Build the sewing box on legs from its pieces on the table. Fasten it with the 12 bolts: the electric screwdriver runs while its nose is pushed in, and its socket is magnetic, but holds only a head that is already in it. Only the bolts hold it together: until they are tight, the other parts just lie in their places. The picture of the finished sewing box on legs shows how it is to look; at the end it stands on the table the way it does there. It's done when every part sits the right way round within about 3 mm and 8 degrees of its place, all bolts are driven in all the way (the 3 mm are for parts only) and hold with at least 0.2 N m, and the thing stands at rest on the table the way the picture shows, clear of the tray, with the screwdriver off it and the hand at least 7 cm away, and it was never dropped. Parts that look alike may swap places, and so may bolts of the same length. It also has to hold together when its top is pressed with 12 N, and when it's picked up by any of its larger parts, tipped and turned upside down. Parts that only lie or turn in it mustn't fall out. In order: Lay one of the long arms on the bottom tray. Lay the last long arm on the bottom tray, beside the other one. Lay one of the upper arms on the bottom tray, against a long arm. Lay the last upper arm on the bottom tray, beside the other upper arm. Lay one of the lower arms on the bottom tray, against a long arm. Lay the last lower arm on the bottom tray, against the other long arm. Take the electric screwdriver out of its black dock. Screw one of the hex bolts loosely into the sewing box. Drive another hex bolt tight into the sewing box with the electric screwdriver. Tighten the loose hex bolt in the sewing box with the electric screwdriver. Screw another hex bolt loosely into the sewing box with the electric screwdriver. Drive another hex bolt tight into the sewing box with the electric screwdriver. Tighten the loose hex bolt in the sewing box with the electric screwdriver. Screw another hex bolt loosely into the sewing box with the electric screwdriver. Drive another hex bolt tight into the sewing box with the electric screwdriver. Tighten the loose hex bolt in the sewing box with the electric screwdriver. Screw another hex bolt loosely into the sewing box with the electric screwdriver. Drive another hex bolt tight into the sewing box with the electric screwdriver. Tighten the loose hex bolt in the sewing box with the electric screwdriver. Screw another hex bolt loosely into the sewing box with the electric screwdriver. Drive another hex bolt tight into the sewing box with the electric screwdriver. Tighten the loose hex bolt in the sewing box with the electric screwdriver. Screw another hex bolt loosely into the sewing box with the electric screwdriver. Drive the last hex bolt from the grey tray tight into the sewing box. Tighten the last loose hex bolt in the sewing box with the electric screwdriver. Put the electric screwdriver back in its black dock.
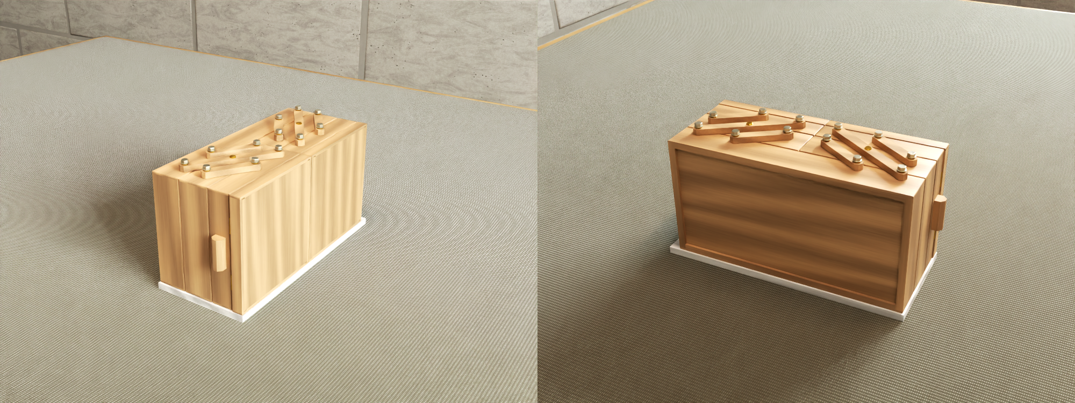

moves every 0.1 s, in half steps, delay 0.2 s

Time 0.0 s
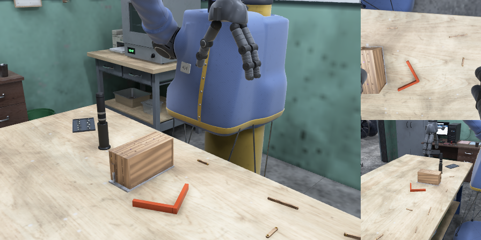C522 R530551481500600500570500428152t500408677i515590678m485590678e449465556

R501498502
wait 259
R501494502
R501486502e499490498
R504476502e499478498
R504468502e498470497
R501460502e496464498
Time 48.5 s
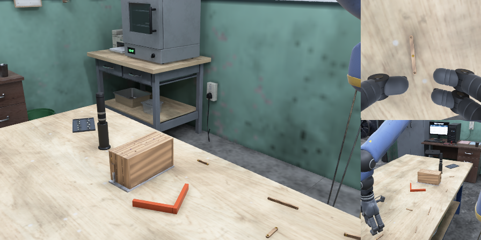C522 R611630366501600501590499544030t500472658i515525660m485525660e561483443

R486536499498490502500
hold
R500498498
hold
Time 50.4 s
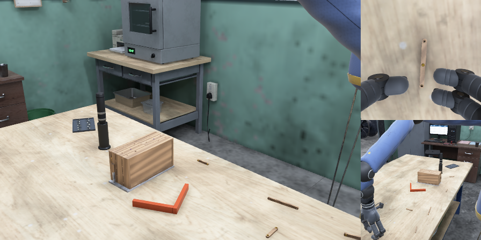C522 R609637366500600500587500549030t500472658i515525660m485525660e560491443

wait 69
R502500502t500504500i500496500m500496500
R500514510500500498500t500505500i500495500m500495500
R497530516503498496500i500495500m500495500e483544513
R497534516503498496500t500503500i500495500m500495500e478562518
R500530512503500496500t500503500i500496500m500496500
R499518508t500503500
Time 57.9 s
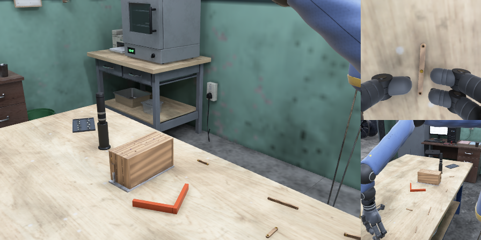C522 R608643369502600501587497550020t500477659i515520660m485520660e557499445

R502514502t500503500
R504514501t500501499i500498499m500498499
R502508500t500503498i500496499m500496499
Rt500504497i500495498m500495498
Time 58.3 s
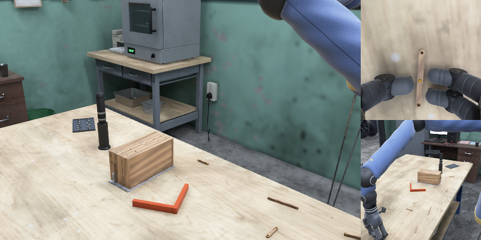C522 R608646369503600502587496550014t500480658i515517660m485517660e557502446

R500500502t500503499i500497499m500497499
Rt500499502i500503501m500503501
R502498500
hold
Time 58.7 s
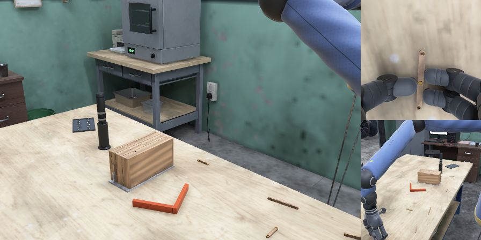C522 R608647369503600502587496550008t500483657i515514659m485514659e557503446

Ri500501501m500501501
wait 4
Rt500506500i500495500m500495500
hold
Ri500495500m500495500
Rt500504500i500495500m500495500
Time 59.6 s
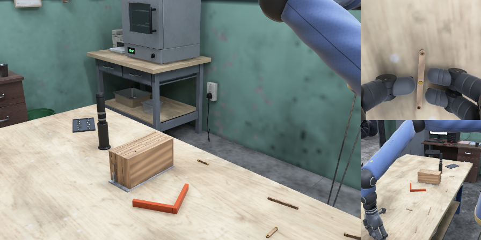C522 R608647369503600502587496550008t500484659i515515660m485515660e557503446

Rt500503500i500495500m500495500
Rt500499499i500499499m500499499
Rt500501498i500498498m500498498
Rt500502497
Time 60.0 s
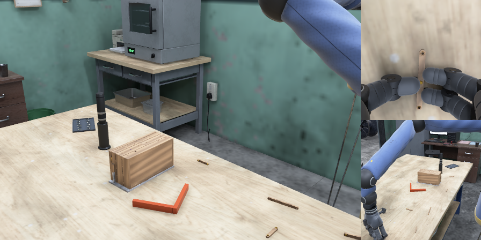C522 R608647369503600502587496550001t500487660i515511661m485511661e557502446

Rt500504498i500498499m500498499
hold
hold
Ri500497499m500497499
